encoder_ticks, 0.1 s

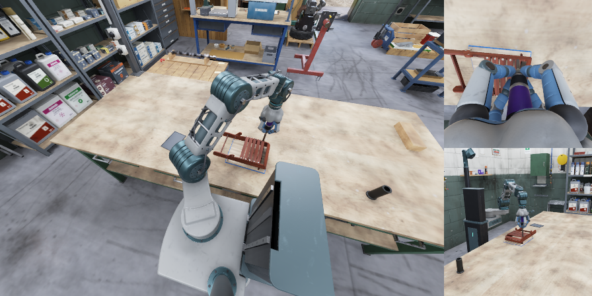R joints 61 65 36 78 1 65 96, -136 -519 172, -2 -2 -100, -73 68 0, 21, tips 0 -20 155, 19 0 156, 0 20 155, -19 0 154. Torso joints 570. Base. Head -75 54. Camera -41 92 773, 15 -57 -81, -97 -26 0
2743,2789,2452,2934,2054,2789,3142,21,0,-20,155,19,0,156,0,20,155,-19,0,154,570,0,0,2048,1194,2662

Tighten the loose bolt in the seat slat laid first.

2746,2787,2446,2929,2052,2800,3144,6,0,2,143,-19,-1,127,1,-18,128,16,-1,129,571,0,0,2048,1195,2662
